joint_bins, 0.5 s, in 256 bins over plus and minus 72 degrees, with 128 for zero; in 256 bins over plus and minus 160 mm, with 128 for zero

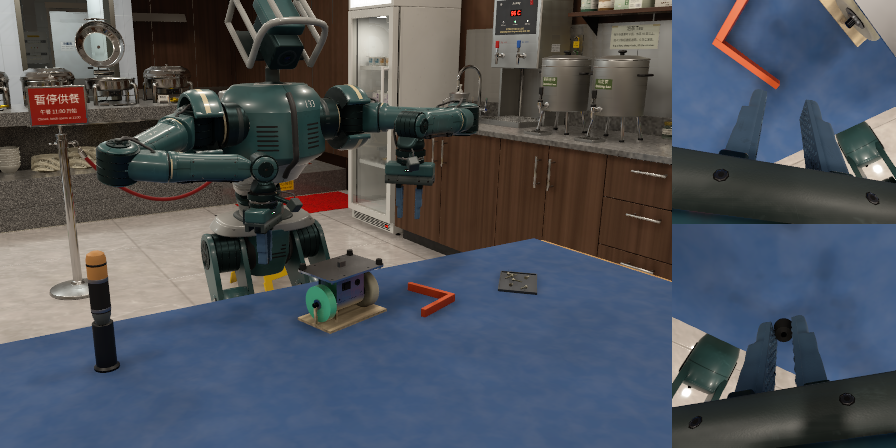R joints 79 51 -93 131 -103 86 36, 323 -165 136, 0 0 -100, 71 -71 0, 15. L joints 91 45 -88 112 -88 92 22, 420 167 219, 0 -1 -100, -71 -70 1, 30. Torso joints 397. Base. Camera 1632 -723 590, -84 48 -26, 50 87 -1

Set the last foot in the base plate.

137 104 134 91 140 133 114 28 126 134 127 125 126 127 120 69 128 128 128 128
